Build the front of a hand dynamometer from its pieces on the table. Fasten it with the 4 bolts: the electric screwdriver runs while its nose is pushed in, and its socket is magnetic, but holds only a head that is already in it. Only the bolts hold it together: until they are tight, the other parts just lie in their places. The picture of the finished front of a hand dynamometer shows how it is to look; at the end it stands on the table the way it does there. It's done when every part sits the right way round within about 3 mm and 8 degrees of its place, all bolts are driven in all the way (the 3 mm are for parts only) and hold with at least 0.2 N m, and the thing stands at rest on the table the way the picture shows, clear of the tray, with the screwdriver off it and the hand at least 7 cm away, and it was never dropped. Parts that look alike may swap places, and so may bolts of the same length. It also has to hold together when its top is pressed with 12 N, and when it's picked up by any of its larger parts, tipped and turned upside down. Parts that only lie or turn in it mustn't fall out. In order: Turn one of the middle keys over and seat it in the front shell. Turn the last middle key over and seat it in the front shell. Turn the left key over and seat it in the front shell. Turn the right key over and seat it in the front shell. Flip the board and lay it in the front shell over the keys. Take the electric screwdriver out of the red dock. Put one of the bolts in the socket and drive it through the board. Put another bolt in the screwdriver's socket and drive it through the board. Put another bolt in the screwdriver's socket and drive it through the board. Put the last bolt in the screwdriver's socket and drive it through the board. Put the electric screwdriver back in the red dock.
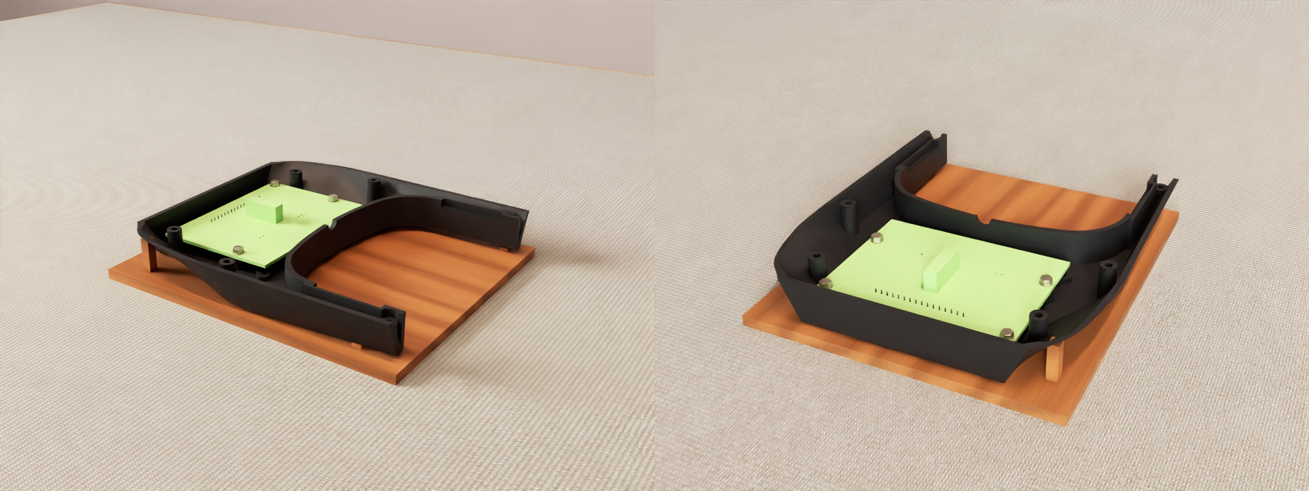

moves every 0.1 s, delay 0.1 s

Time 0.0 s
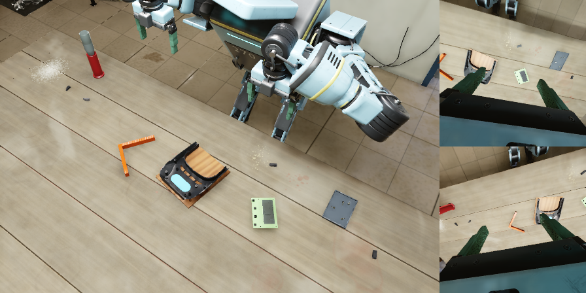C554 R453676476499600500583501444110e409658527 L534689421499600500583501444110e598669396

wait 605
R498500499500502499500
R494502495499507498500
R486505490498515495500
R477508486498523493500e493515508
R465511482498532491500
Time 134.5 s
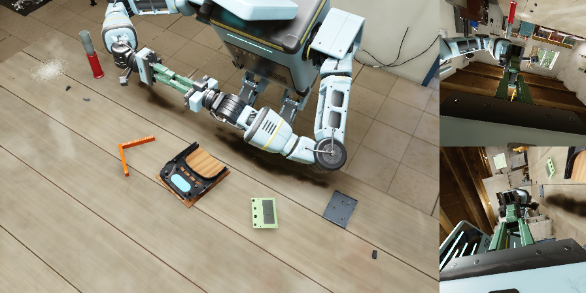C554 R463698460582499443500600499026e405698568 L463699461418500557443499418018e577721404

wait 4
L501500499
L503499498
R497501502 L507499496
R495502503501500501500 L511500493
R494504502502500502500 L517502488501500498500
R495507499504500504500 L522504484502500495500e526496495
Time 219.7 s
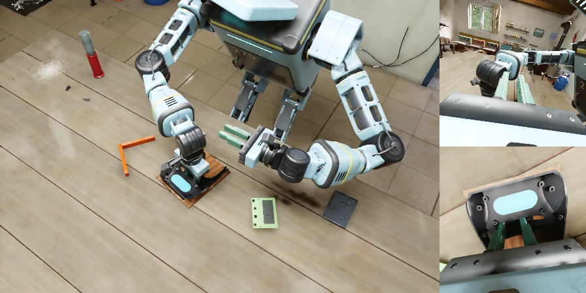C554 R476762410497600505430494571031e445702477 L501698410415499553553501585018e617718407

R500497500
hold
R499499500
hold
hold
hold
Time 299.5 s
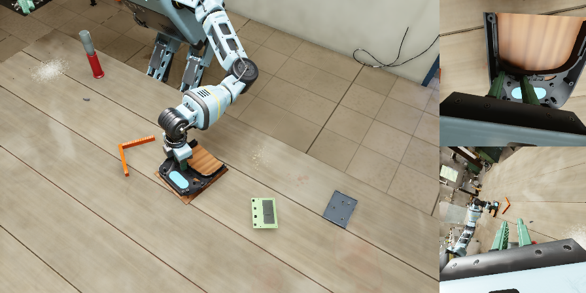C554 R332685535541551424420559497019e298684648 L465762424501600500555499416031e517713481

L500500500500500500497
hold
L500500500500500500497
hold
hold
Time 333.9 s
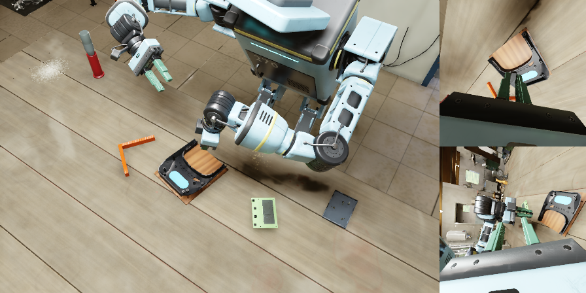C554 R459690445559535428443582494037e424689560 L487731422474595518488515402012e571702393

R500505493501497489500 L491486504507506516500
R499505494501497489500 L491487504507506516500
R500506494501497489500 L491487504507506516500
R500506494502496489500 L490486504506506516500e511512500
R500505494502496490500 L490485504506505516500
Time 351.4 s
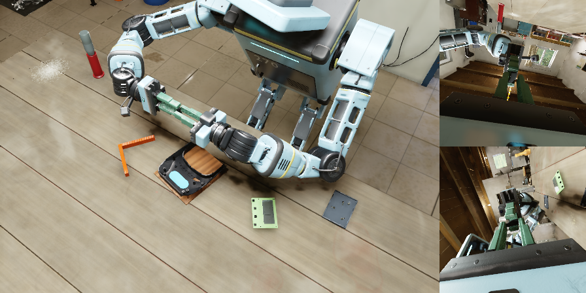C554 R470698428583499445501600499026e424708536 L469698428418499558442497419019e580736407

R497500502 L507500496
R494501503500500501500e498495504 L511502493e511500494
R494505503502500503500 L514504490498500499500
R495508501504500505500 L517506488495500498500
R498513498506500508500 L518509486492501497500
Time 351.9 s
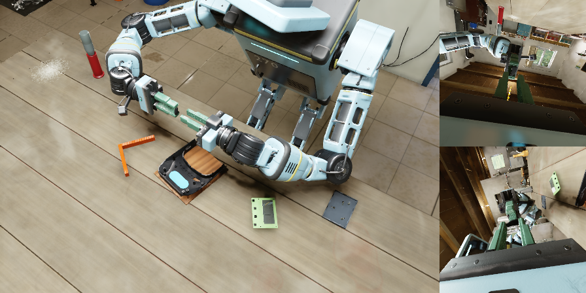C554 R467700429583502445498600501026e423706537 L475699425418501558442496418019e585736405

R501517496507500511500 L518514486489501495505
R505521493509500514500 L518517487486501494500
R507523491510500515500 L519518487484502493524
R507523490510500516500 L520519485483503492500
R507524490511500516500 L521520485483503491540
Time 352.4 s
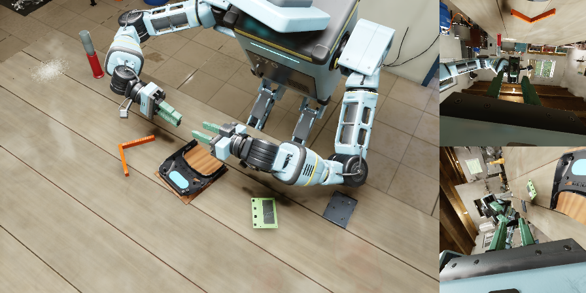C554 R469710426580530447475595516026e422701533 L485707417421524557439483423045e594732399

R507524491511500516500 L521519484484503492500
R506523491511500516500 L520518484484504492532
R506522491511500516500 L520518484484505491500
R506522491510500515500 L520519484484505491500
R505522491510500515500 L521518484484505491500
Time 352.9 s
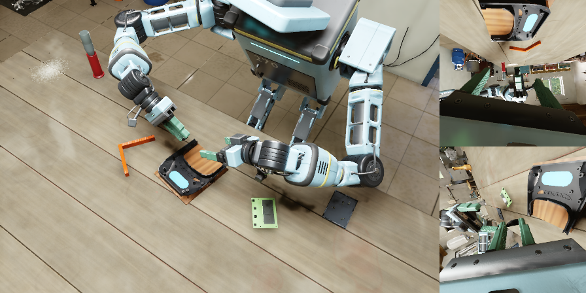C554 R473723421566562457448579534026e422694522 L496718408431552550430471435094e601724393

R505522491511500516500 L521518484485506491500
R506522491511500516500e507483470 L521517483485506491500
R506522492510500516500 L521518484485507491500e508485493
R505521493510500516500 L522517483485507490500
R504520493511500516500 L522516483486507490500
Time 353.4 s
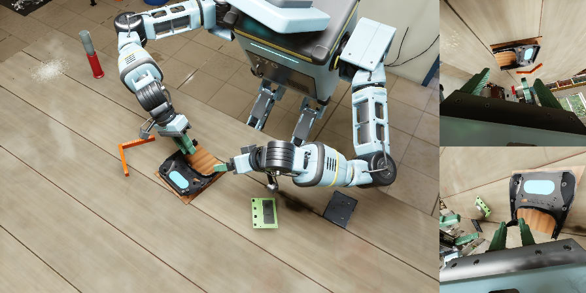C554 R476735416544585471429553547026e425686506 L508728399447575539418467453094e606717389

R504521493511500515500 L523518484487508490500
R505520492510500515500 L522516483487508490500
R506520492510500515500 L522516483487508489500
R505520493510500515500 L522517484487509489500
R503520494509500513500 L521518485488509489500
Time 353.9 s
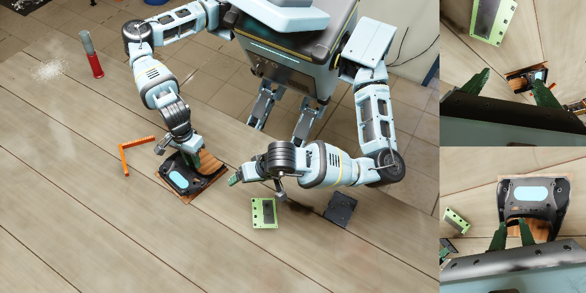C554 R478746412518598490418520554026e435681488 L520737390468592524407475474094e609712387

R503520495507500511500 L521519485488509488500
R502518496505500508500 L520519485488509488500
R501515497503500504500 L518520486490509488500
R501511499501500502500 L516520487491508490500
R500507500 L513520489493506492500
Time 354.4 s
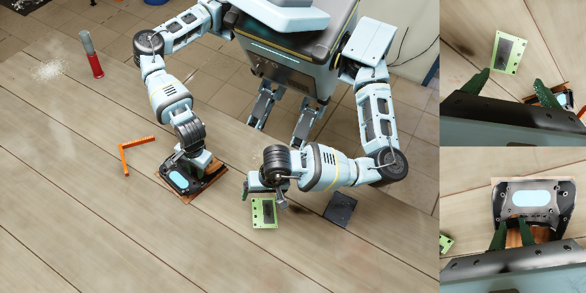C554 R479755410503600500417502555026e444683477 L531748382492599508400492494094e610709386

R500503500 L509518492495504494500
L505516495497503496500
L502512498
L501508500499500499500
hold
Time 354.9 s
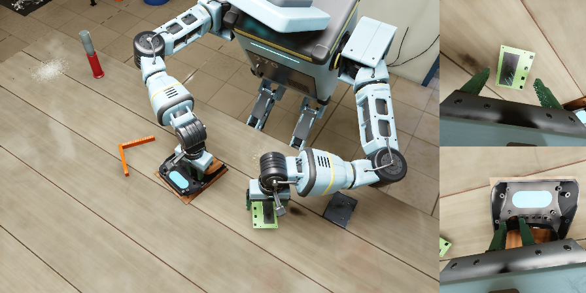C554 R479757410502600500417502555026e445684476 L534756379500600501400500501094e610711386

L500501500
hold
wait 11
R500502501501500500500
R500504501
R500507500502501501500
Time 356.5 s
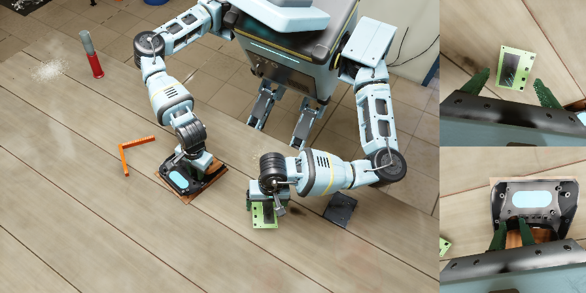C554 R479757410502600500417501555026e445684476 L535757379501600501400501500094e610711386

R500508499503502502500
R500508499503501502500
R500507499502500502500
R500505499501500501500
R499503500
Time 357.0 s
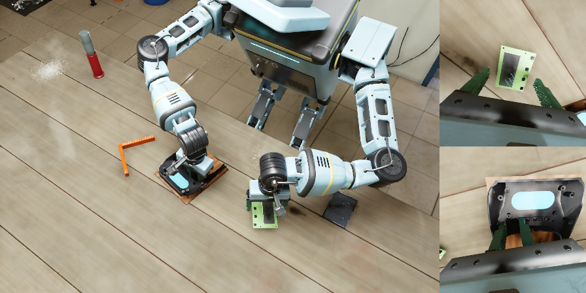C554 R479761409499600505417497556026e447686474 L535757379501600501400501500094e610711386

hold
R500501500
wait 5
R500501500
hold
R501501501
hold
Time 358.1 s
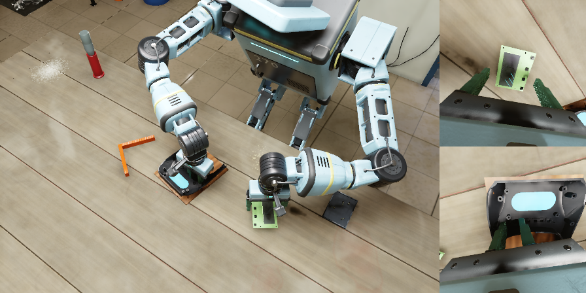C554 R479762409499600505418496556026e448686474 L535757379501600501400501500094e610711386

hold
R500501500
hold
R500501501
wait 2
R501502501
hold
R501501500
hold
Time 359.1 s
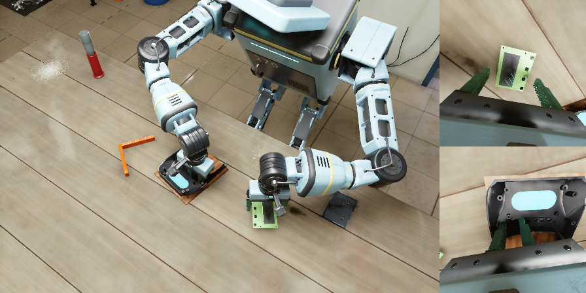C554 R479762410499600505418496557026e448686474 L534757379501600501400501500094e610711386

R502501499
hold
hold
hold
R501501499
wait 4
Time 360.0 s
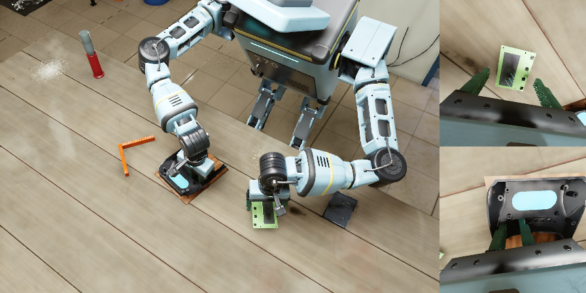C554 R480762410499600505418496557026e448686473 L534757379501600501400501500094e610711386

Re497525505
hold
R500501500
hold
hold
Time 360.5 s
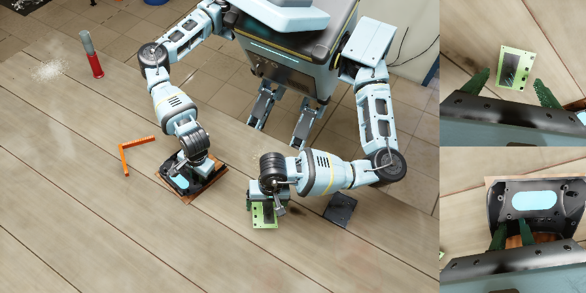C554 R480762409499600505418496556026e447693474 L535757379501600501400501500094e610711386

hold
hold
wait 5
R501500500500500500514
R501500500500500500505
hold
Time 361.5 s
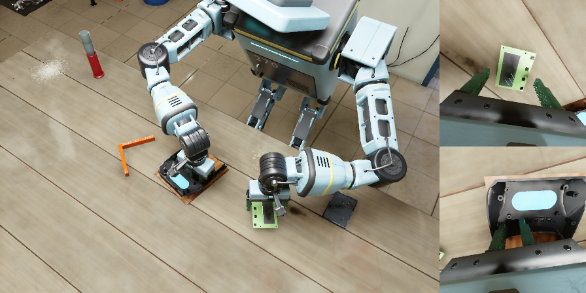C554 R480762409499600505418496557033e447693474 L535757379501600501400501500094e610711386

R500500500
hold
R499499500
hold
R499498500
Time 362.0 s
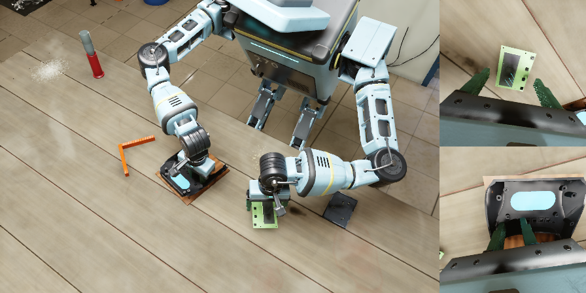C554 R480762409499600505418496556032e447693475 L535757379501600501400501500094e610711386

R499497500
hold
hold
hold
hold
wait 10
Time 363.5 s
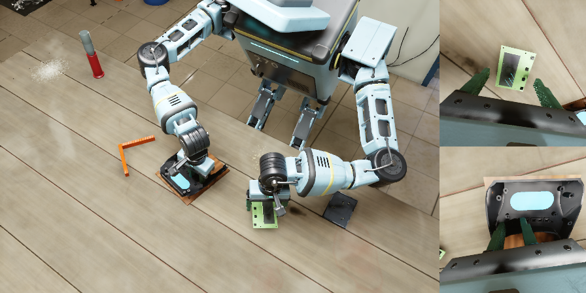C554 R480761409499600505418496557032e447692475 L535757379501600501400501500094e610711386

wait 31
R500500500499501499504
R501499500498501499500
R502498499497500499497
R501498499497500499500
R501500499497501499500
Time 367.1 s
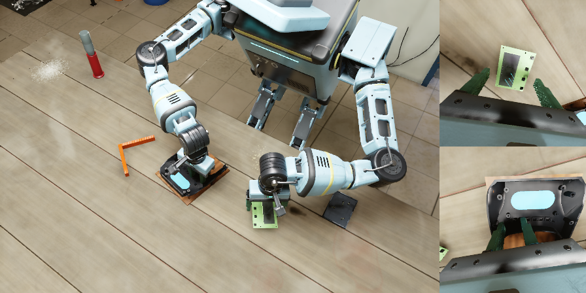C554 R480761409501600502418499557033e446692476 L534757379501600501400501500094e610711386

R501502499
R500503499
R500503500
hold
R500501500
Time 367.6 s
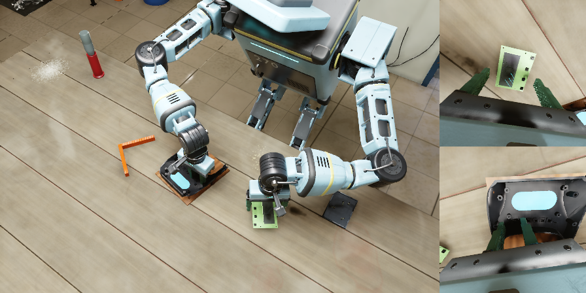C554 R481762409501600500418501558033e445693476 L535757379501600501400501500094e610711386

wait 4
R500500500500500500497
R500500500500500500496
R500500500500500500509
hold
hold
hold
R500500500500500500497
R500500500500500500496
hold
R500500500500500500497
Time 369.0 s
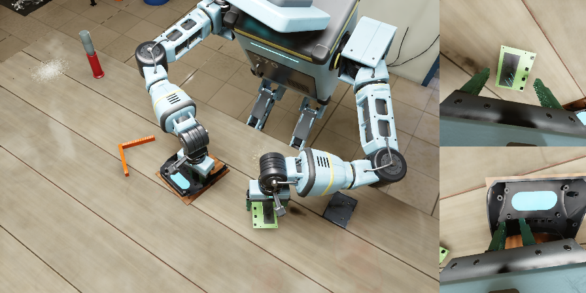C554 R480762409501600500418501558028e445693476 L535757379501600501400501500094e610711386

hold
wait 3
R500500500500500500506
hold
hold
hold
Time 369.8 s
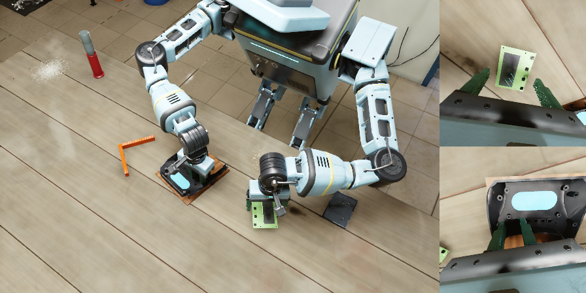C554 R480762409501600500418501558031e445693476 L535757379501600501400501500094e610711386

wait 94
L500501500500500500503
L499504500
L499508499500500500497
L499512499499500501500
L499513499499500501497
L500513499
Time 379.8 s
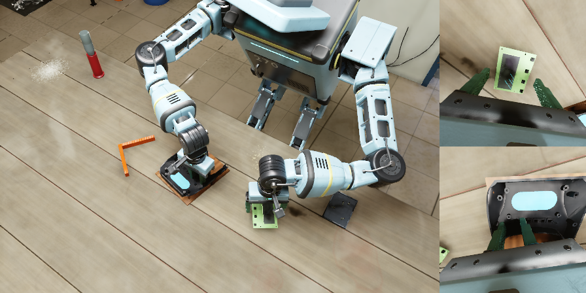C554 R480762409501600500418501558031e445693476 L534760379500600500400500500094e610713387

L500510500500500500497
L500506500
L500503500
hold
hold
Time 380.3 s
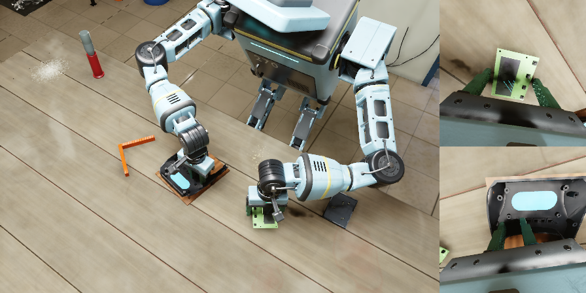C554 R480762409501600500418501558031e445693476 L534764378500600500400500500089e610714388

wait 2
L500500500500500500496
hold
L500500500500500500496
hold
L500500500500500500496
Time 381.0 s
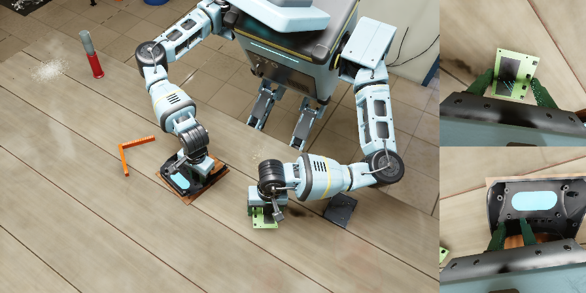C554 R480762409501600500418501558031e445693476 L534764378500600500400500500081e611715388

hold
L500500500500500500496
hold
L500500500500500500496
hold
L500500500500500500496
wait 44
R500498500 L500498500
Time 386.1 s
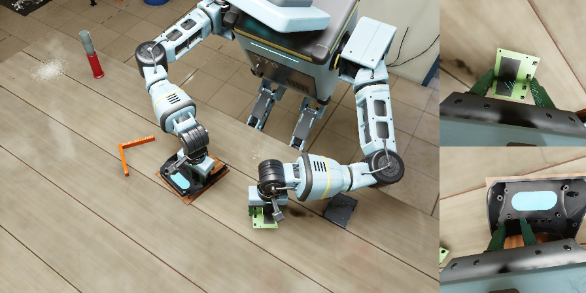C554 R480762409501600500418501558031e445693476 L534764378500600500400500500074e611715388

R500496500 L500496500
R500492500 L500493500
R500488500 L500490500
R501484499500500498500 L500485501500501502500
R503480498500501496500 L499482502500502504500
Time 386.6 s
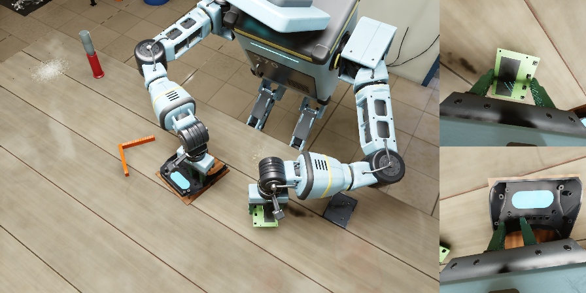C554 R481758409502600500418501558031e445691477 L534761378499600500400499501074e610714387

R505479497500502493500 L498481502500503507500
R508480496500503490500 L497481503500504510500e515493498
R509481496500504487500 L497482504500505512500
R510481495500505485497 L496482505500505514500
R511481494500505483509 L495482505501505515500
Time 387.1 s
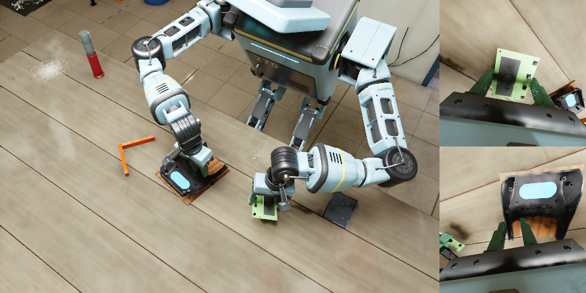C554 R484747407519598499423516562031e443689478 L533751380482598500402482508074e617710386

R512481494500505483497 L495482505500506514500
R511481495500505483500 L495482504499506514500
R511481496501505483497 L495482504499505515500
R511481495502504483500 L495483505499505515500
R511481494502504483500 L496482505499505515500
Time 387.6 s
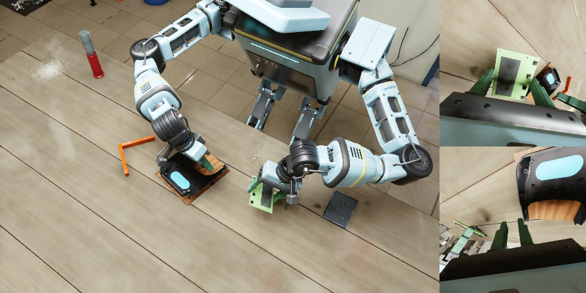C554 R490736404549587497438537569022e442692480 L530741383456590502412456518074e628710388

R512481494502504483500 L496482505498505515500
R512481494502504483500 L496482506498505515500
R512480494502504483500 L496481506498505515500
R511480494502504482500 L496481505497505515500
R511480494503503483500 L496480505497504515500
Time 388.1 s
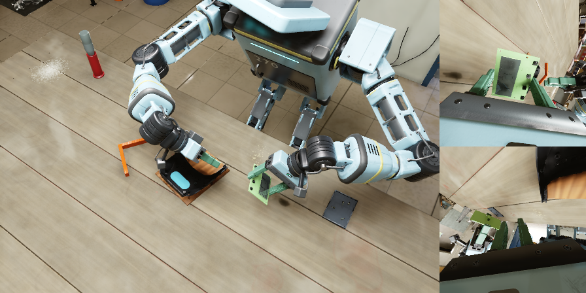C554 R497725401574567495458551575022e443697479 L527730386433574504429435527074e637711392

R511480495503503483500 L497480506497504515500
R511479495503503483500 L498480505497504515500
R510479495503502483500 L497480506497503515500
R510479495503502483500 L497480505496503515500
R509479496504502482500 L498480504496503515500
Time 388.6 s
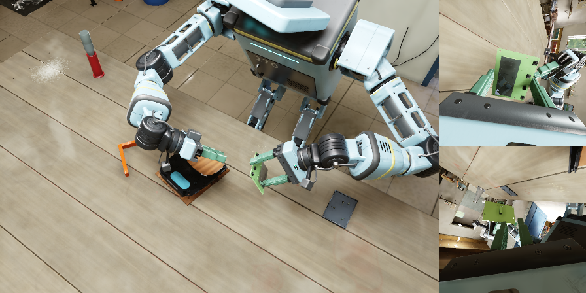C554 R502714398591541494480557580022e446702477 L526719389415553505452420536074e646711395

R509478495504502482500 L499480504496503515500
R509477494504501483500 L498480505496503515500e511498506
R510479495504501484500 L498480505496502515500
R511482496503501485500 L498480505496501515500
R513486497502500488500 L498481505496501515500
